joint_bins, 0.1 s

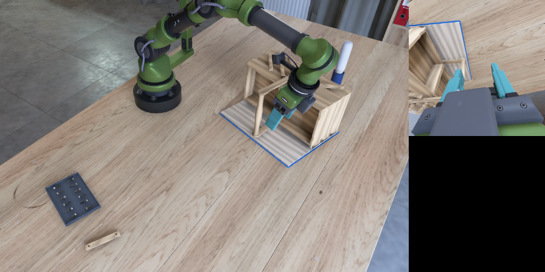R joints 1 45 -13 55 -33 121 -43, 480 -59 948, -29 6 -96, -18 -98 0, 56. Camera 708 -728 1533, -41 59 -69, 82 57 1

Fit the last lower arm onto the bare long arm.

135 136 128 119 118 136 107 152
